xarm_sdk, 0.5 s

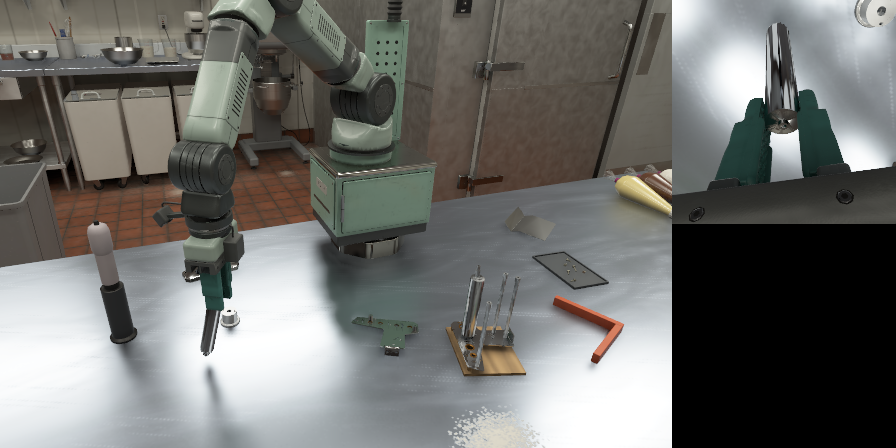R 334 -424 140, 0 0 -100, -86 52 0, 24. Camera 975 -466 579, -84 32 -44, 35 94 1
arm.set_servo_cartesian([333.5, -424.1, 140.4, -179.8, 0.2, -121.2])
arm.set_gripper_position(214)

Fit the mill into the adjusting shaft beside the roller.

arm.set_servo_cartesian([352.3, -334.6, 158.2, -178.4, 0.4, -139.6])
arm.set_gripper_position(126)
